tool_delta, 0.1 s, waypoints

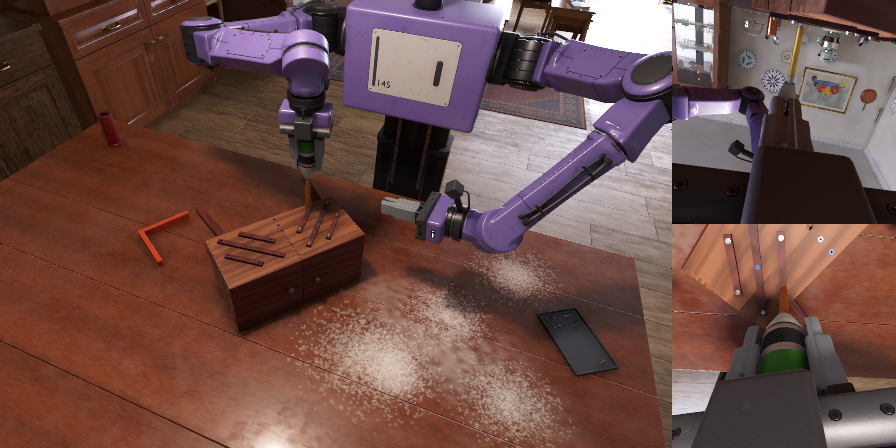R -44 497 706, 0 100 0, -99 0 12, 37. L 122 554 639, -87 14 46, -47 0 -88, 2. Base. Camera 785, 2 69 73, 100 -3 0

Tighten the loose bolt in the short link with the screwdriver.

R499499502500500501490 L500500500501501500498 B500500500
